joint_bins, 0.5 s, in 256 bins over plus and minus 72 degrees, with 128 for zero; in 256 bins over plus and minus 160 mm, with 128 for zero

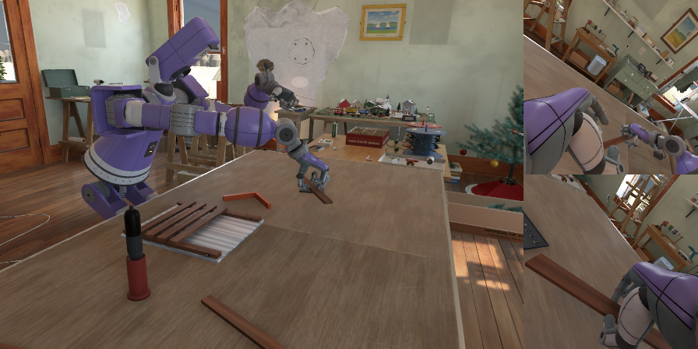R joints 126 19 -100 46 105 -48 -11, 737 -90 854, 0 0 -100, 82 57 0, 11, tips 17 28 107, 18 64 108, 7 45 63, -10 43 56. L joints 81 57 -13 120 81 -67 93, 535 161 1092, 17 -92 -35, -94 -26 22, 23, tips 17 -21 106, 17 -73 107, 6 -44 74, -10 -40 66. Torso joints 307. Base. Camera 995 -1168 1237, -36 89 -29, 92 38 2

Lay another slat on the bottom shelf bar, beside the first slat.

128 129 128 130 128 128 129 0 128 128 128 128 128 128 128 128 128 128 128 128 129 128 128 129 127 128 129 61 128 128 128 128 128 128 128 128 128 128 128 128 128 124 123 126
